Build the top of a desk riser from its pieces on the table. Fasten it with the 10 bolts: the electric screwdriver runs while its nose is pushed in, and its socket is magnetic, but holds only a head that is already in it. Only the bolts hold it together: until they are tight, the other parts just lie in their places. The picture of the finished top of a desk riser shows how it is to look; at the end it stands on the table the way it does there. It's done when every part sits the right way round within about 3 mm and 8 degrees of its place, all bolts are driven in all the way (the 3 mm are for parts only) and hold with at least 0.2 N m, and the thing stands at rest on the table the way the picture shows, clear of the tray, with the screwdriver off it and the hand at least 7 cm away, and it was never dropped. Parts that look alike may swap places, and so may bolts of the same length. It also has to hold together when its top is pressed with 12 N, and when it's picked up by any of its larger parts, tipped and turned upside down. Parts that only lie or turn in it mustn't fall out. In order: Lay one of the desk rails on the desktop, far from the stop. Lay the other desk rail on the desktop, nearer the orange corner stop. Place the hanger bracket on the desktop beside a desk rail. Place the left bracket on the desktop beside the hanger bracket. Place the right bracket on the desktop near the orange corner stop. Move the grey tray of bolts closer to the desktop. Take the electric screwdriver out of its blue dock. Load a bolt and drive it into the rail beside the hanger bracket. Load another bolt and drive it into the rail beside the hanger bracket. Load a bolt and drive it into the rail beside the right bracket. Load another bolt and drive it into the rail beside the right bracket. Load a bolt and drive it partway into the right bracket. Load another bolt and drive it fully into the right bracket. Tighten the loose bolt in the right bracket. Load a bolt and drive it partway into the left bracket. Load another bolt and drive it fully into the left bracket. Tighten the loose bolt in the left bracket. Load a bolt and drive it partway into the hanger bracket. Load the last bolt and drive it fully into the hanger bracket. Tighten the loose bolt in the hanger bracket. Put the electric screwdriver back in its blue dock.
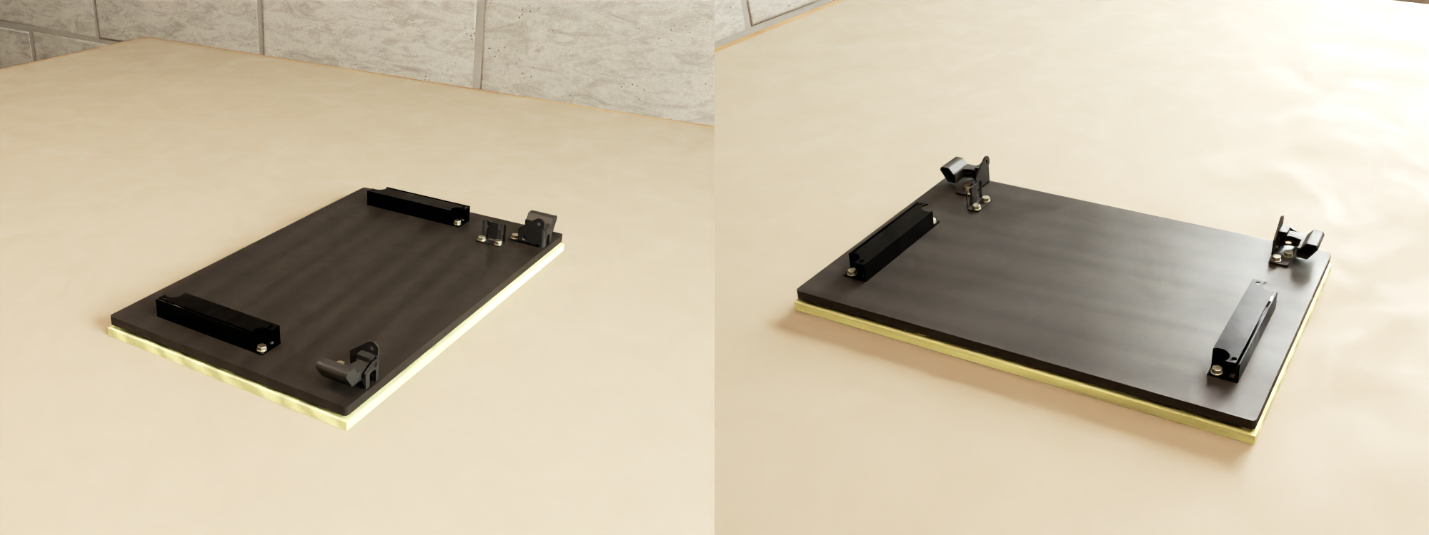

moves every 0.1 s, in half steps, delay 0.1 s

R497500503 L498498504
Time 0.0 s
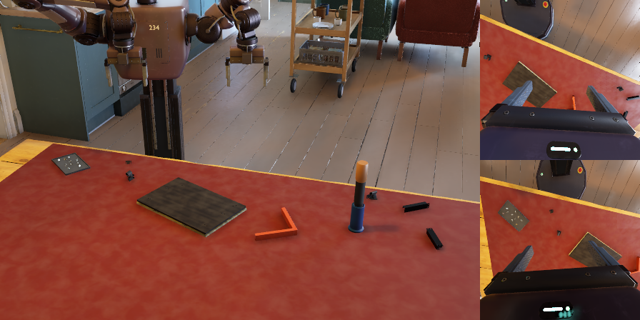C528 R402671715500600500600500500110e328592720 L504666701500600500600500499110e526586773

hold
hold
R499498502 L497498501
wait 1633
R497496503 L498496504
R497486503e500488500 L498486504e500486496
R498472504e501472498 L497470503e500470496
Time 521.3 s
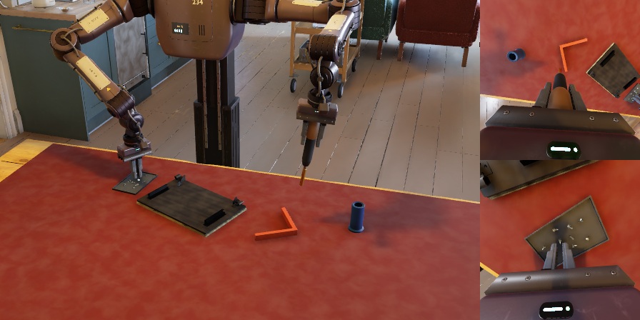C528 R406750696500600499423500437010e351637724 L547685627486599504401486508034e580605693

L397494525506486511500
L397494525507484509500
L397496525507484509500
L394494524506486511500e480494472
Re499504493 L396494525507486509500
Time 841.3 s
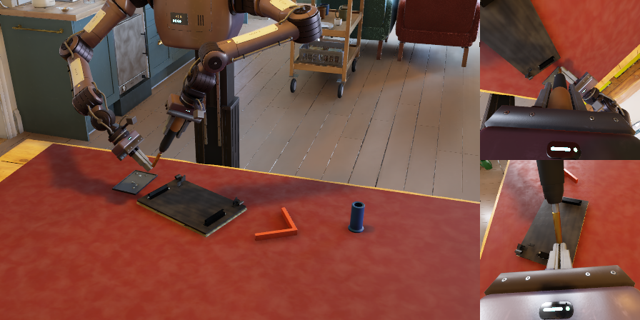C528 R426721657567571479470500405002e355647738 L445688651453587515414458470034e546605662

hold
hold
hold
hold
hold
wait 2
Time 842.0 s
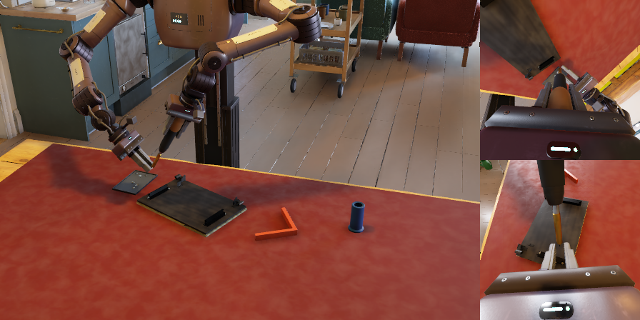C528 R426721657567571479470500405016e355647738 L445688651453587514414458470034e546605662

hold
hold
hold
hold
hold
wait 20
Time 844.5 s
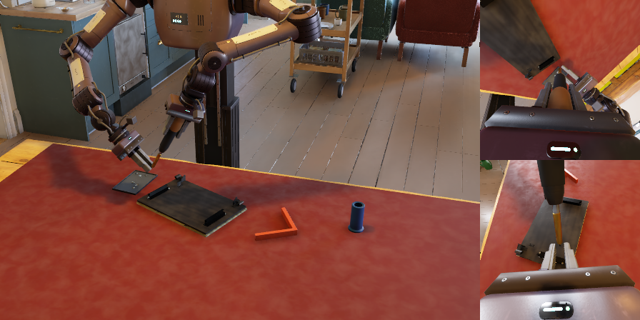C528 R426721657567571479470500405016e355647738 L445688651453587514414458470034e546605662

hold
hold
hold
hold
hold
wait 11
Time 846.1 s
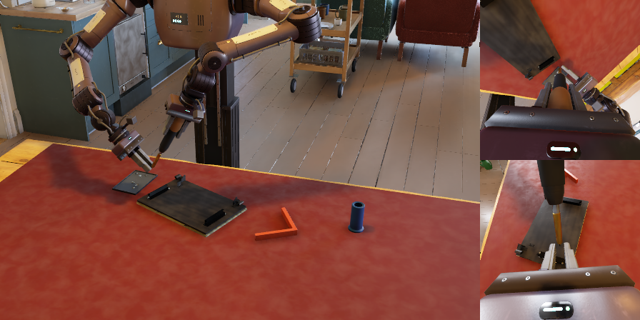C528 R426721657567571479470500405016e355647738 L445688651453587514414458470034e546605662

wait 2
R498498504 L503494503
R494494504 L506488502
R490490502 L512482497498502499500
R489492500499506502500 L520478489497504497500
R501500492503514503484 L529482478492510492500
R522510479505522504500 L537492464488516488500
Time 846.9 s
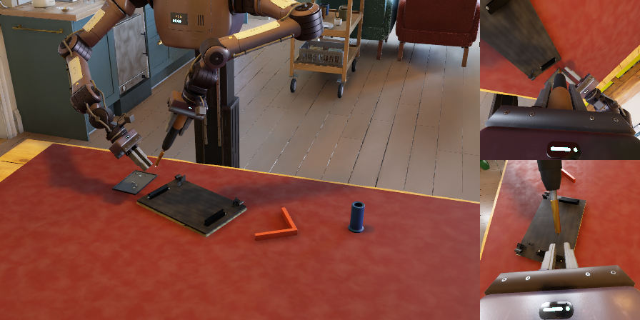C528 R424720656566572477467500406016e354646739 L448685648455588514413460473034e547603663

R544520464504532506500 L546508448483524479500
R562528453504540506500 L553526433479532473500
R573532447504544506500 L553536427478536471500
R577534444504546506500 L556540426480538470500e437480479
R576534446502546505500e583542475 L554540432482536471500
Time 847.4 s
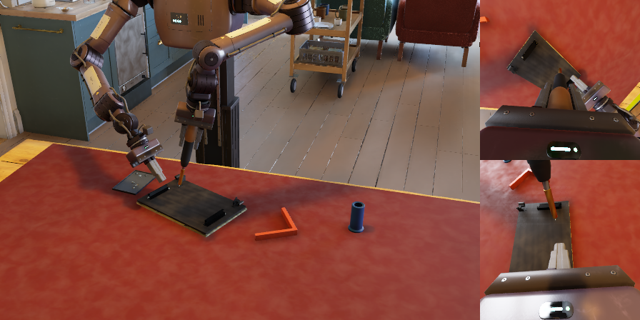C528 R439727644552576460437502422000e364654736 L461691631479597507402479504034e540598659

R572532449498544504500 L545538441485532474500
R565532456497540503500 L533538458489526480500
R552536466497534501500 L524538475493516486500
R534536476497524501500 L513528486496508494500
R519536486497512501500 L503516497499504497500
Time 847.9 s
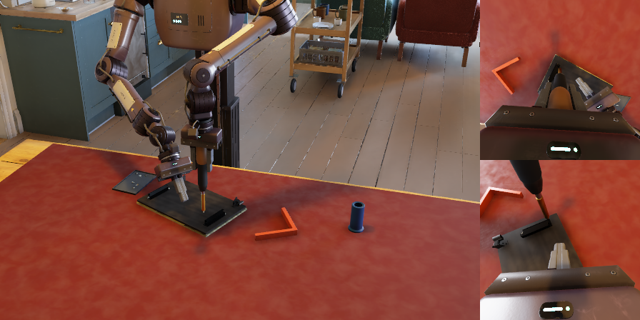C528 R456738631533577445414501450000e386663730 L471702618499600500404499529034e526596656

R507532494497506501500 L500508504
R500528500
R498522504 L498496504
R498514504500500500500
R499508502 L499496502
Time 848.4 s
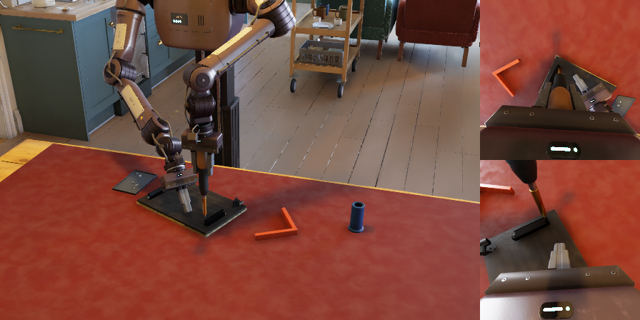C528 R458746630530576443412500453000e394663727 L471705618500600500405500530034e525598656

R499506502
R498504504
R498504504
R498504504
R498504504
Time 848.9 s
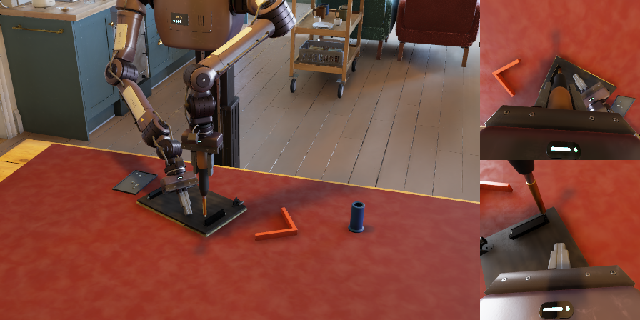C528 R458748629530577443411500453000e395663727 L471705618500600500405500530034e525598656

R498504504
R498506504
R498508504
hold
hold
hold
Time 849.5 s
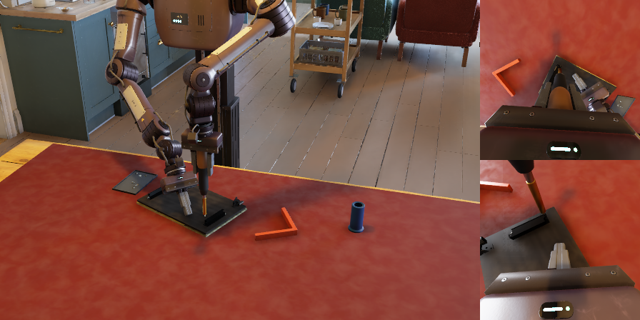C528 R458748630530576442411500453000e395663727 L471704618500600500405500530034e524598656

hold
hold
hold
hold
hold
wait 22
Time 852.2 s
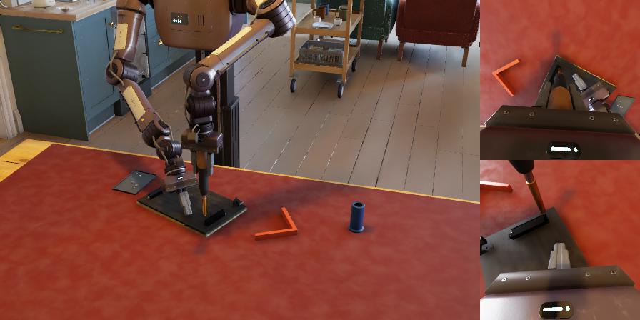C528 R458748629530576443411500453000e395663727 L471704618500600500405500530034e524598656

hold
hold
hold
hold
hold
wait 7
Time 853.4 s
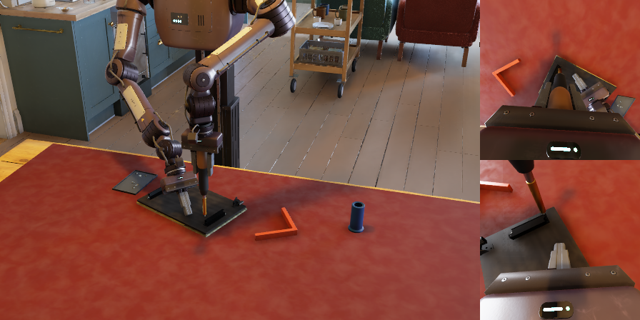C528 R458748629530576443411500453000e395663727 L471704618500600500405500530034e524598656

hold
hold
hold
hold
hold
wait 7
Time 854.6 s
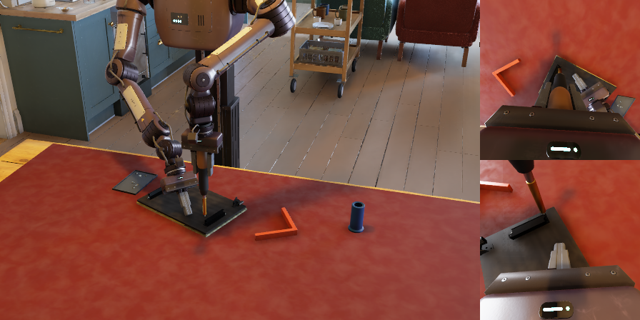C528 R458748629530576443411500453000e395663727 L471704618500600500405500530034e524598656

hold
hold
hold
hold
hold
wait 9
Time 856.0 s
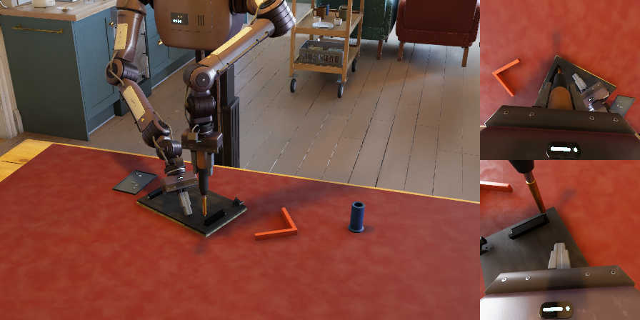C528 R458748629530576443411500453000e395663727 L471704618500600500405500530034e524598656

hold
hold
hold
hold
hold
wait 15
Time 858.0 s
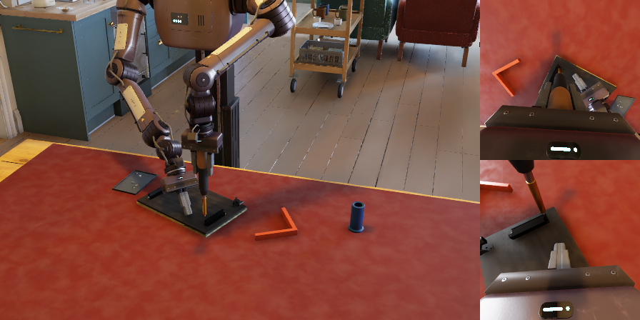C528 R458748629530576443411500453000e395663727 L471704618500600500405500530034e524598656

hold
hold
hold
hold
hold
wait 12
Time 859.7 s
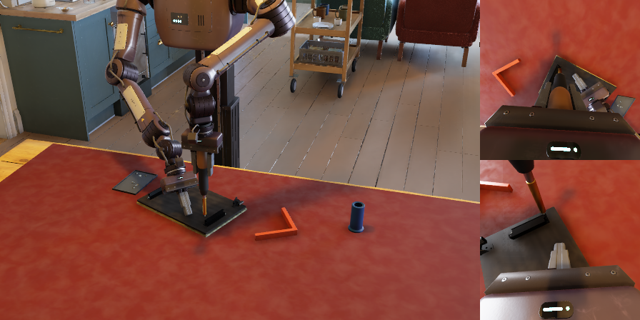C528 R458748629530576443411500453000e395663727 L471704618500600500405500530034e524598656

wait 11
L499500502
L497504501
L497512501
L497518501
L499520502
L499518502498500499500
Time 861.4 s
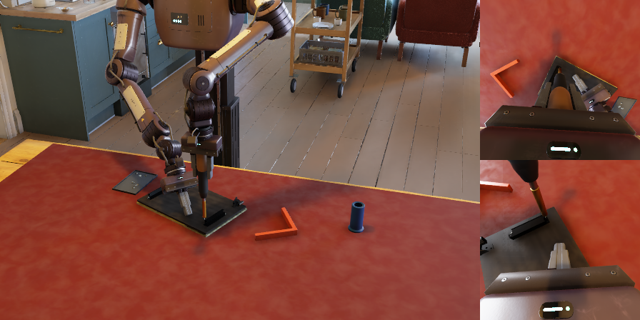C528 R458748629530576443411500453000e395663727 L471708618500600500405500530034e523600655

L499514502
L498508504
L499502502
L499504502
hold
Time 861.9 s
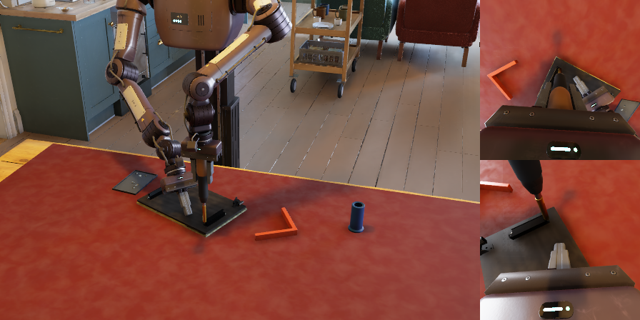C528 R458748629530576442411500453000e396663727 L471711618500600499405501530034e522602655

L501504503
hold
L504504502
hold
L506504502
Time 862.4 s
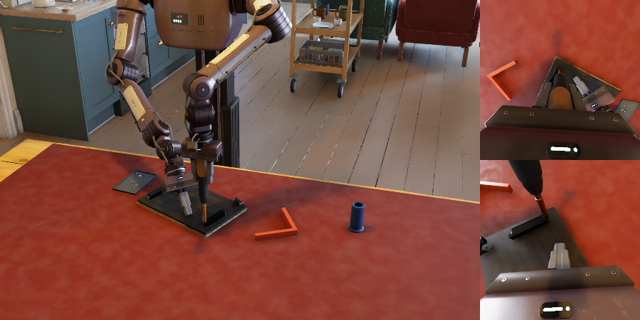C528 R458748629530576442411500453000e396663727 L471711618500600499405500530034e522602655

hold
L504504502
L502506501
hold
L499504502
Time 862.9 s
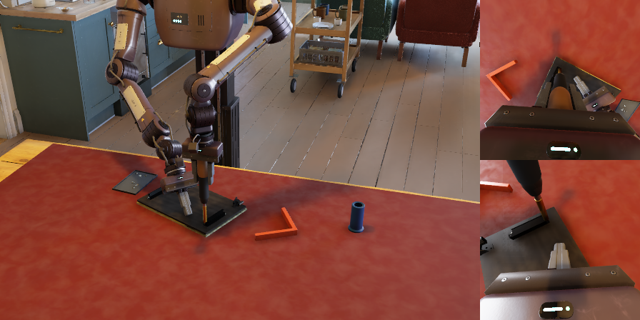C528 R458748629530576442411500453000e396663727 L471712618499600499405500530034e523602655

hold
hold
hold
hold
L502502501
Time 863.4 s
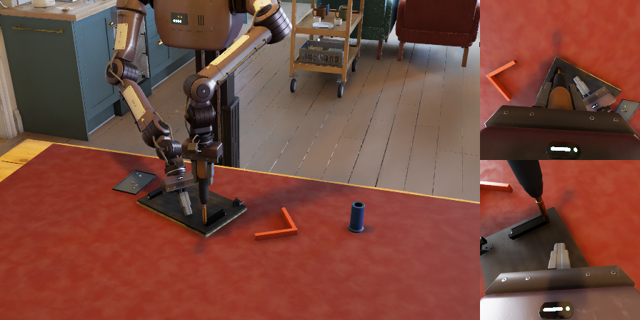C528 R458748629530576442411500453000e396663727 L471713618500600499405500530034e522603655

L499496502
hold
hold
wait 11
L502498501
L502500501
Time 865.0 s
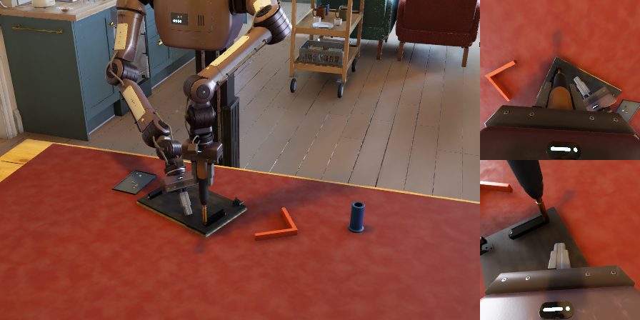C528 R458748629530576443411500453000e395663727 L471713618500600499405500530034e522603655

hold
L499502502
hold
L501504503
L502506501
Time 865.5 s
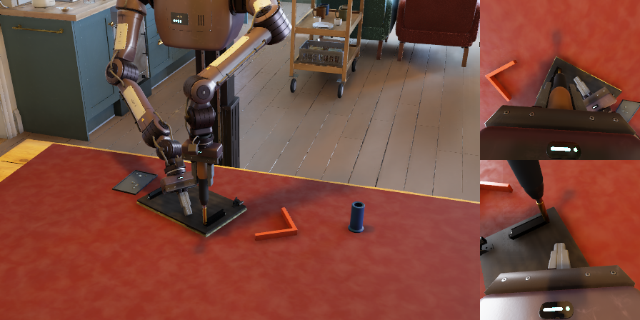C528 R458748629530576442411500453000e396663727 L471713618500600499405500530034e522603655

hold
L501504503
L501506503
hold
hold
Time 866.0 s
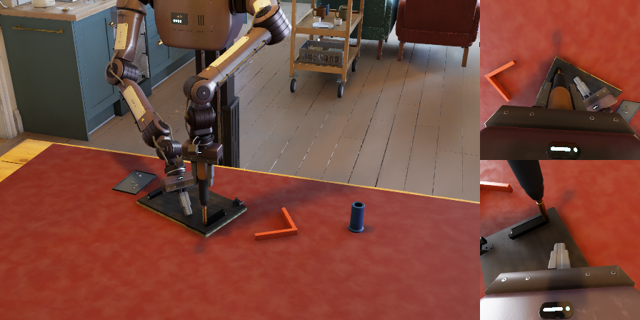C528 R458748629530576442411500453000e396663726 L471714618500600499405500530034e522603655

hold
L501506503
hold
L501506503
hold
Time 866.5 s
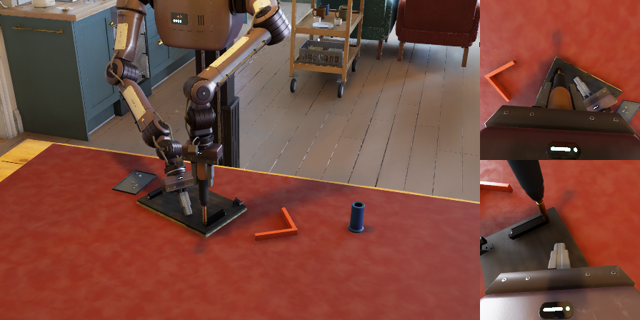C528 R458748629530576442411500453000e396663726 L471714618500600499405500530034e522604655

L501508503
hold
hold
hold
hold
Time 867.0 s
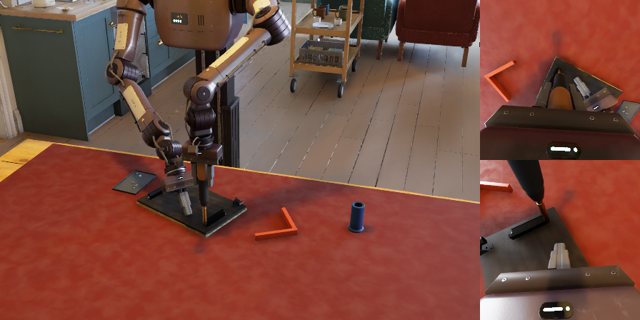C528 R458748629530576442411500453000e396663726 L471714618500600499405500530034e522604655

L502508501
hold
hold
hold
L501508503
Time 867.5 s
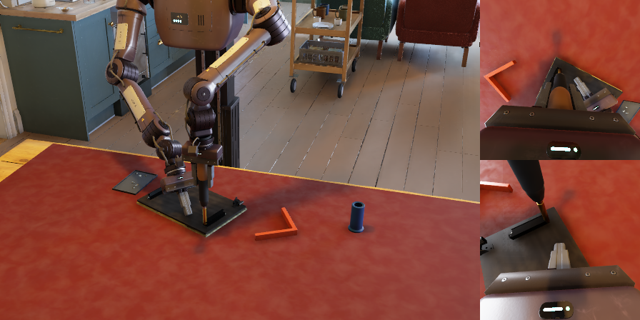C528 R458748629530576442411500453000e396663726 L471714618500600499405500530034e521604655

hold
hold
L502508501
hold
L501508503
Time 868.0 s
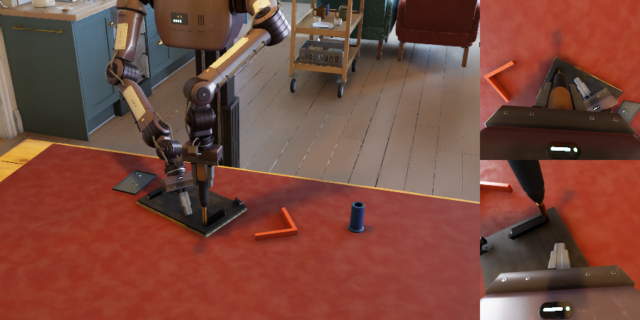C528 R458748629530576442411500453000e396663726 L471715618500600499405500530034e521604655

L501508503
hold
hold
hold
hold
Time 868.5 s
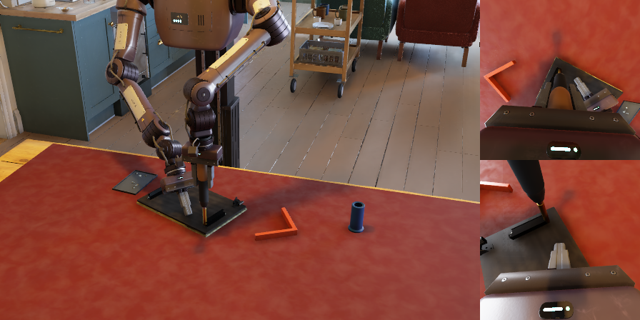C528 R458748629530576442411500453000e396663726 L471715618500600499405500530034e521604655

hold
hold
hold
hold
hold
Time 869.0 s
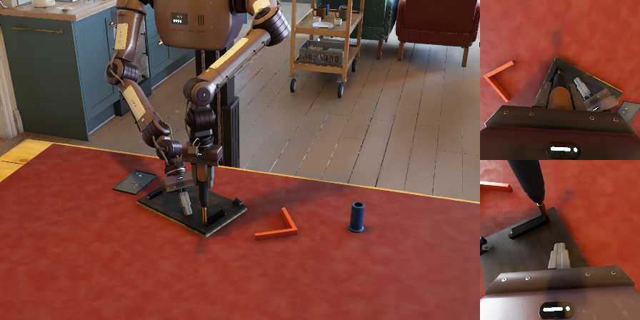C528 R458748629530576442411500453000e396663726 L471715618500600499404500529034e521604655

hold
hold
hold
hold
hold
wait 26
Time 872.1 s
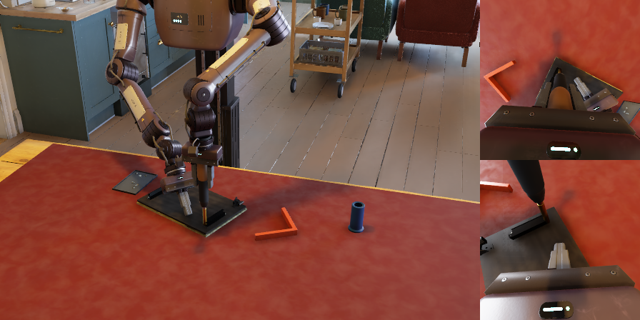C528 R458748629530576442411500453000e396663726 L471715618500600499405500530034e521604655

hold
hold
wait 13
L501504503
L501498503
L501490503
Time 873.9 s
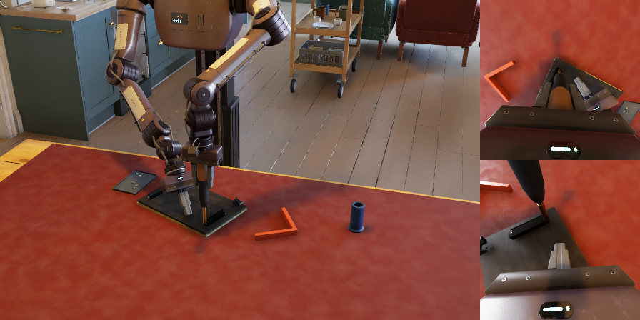C528 R458748629530576442411500453000e396663726 L471715618500600499405500530034e521604655

L501484503
L501474503
L501466503
L501470503
L499478502
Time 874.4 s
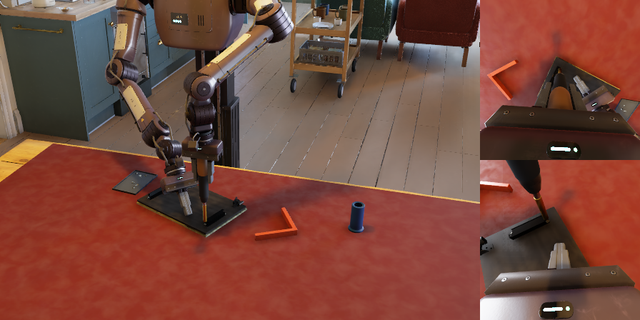C528 R458748629530576443411500453000e395663727 L471710618500600499405500530034e524601656

R498504504 L500484500
R498492504 L500488500
R496476505502500501514 L499488502
R488460508502500501508 L498486504
R476456516e466500518 L498486506
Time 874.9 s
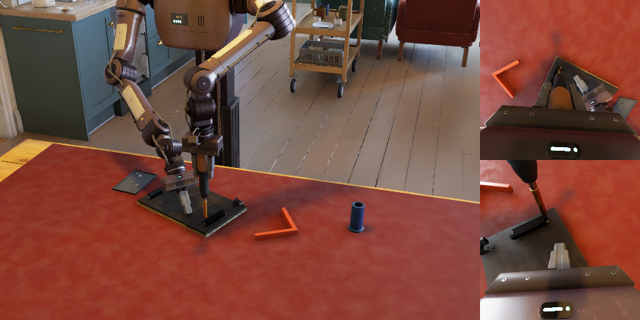C528 R458746630530577443412500453000e394663727 L472706617500600499405500530034e525599656

R456466527504500502500 L498486506
R436478538506500502500 L498486504
R421490546507500503500 L496486505501502503500
R414500552507500503500 L493484512500506504500
R411502555507500503500 L483476525502514510500
